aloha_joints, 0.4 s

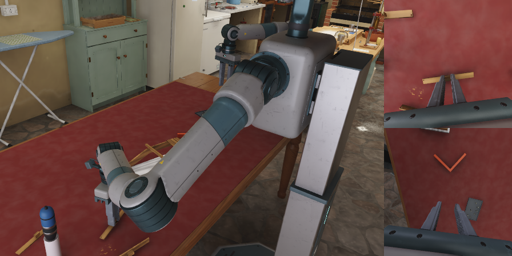R joints 88 69 -90 124 -92 89 -19, 473 -371 1019, 0 0 -100, 96 -28 0, 39. L joints 3 67 -27 115 59 -81 49, 403 469 781, 0 0 -100, 28 -96 0, 17. Torso joints 777. Camera -262 1065 1594, 48 -75 -46, -82 -56 6
[0.060, 1.163, -0.464, 1.999, 1.032, -1.409, 0.863, 0.13, 1.540, 1.210, -1.575, 2.173, -1.599, 1.546, -0.330, 0.31, 0.777]

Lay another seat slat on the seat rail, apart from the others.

[0.233, 1.122, -0.533, 2.141, 1.062, -1.589, 0.688, 0.09, 1.540, 1.209, -1.575, 2.172, -1.599, 1.546, -0.330, 0.31, 0.777]
